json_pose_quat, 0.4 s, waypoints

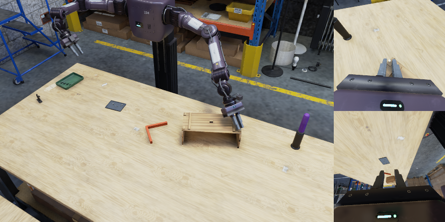R 484 -288 266, 6 64 -77, -100 9 0, 29. L 518 824 133, 36 61 -71, 86 -51 1, 14. Base. Camera 1620 1074 1189, -64 -40 -65, -50 86 -4
{"right": {"position": [0.484, -0.288, 0.266], "rotation": [0.254, -0.634, 0.693, 0.230], "gripper": 0.029}, "left": {"position": [0.518, 0.824, 0.133], "rotation": [0.187, -0.801, -0.460, -0.334], "gripper": 0.014}, "base": [0.000, 0.000, 0.000]}

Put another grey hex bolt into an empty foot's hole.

{"left": {"position": [0.517, 0.817, 0.158], "rotation": [0.188, -0.801, -0.460, -0.334]}}
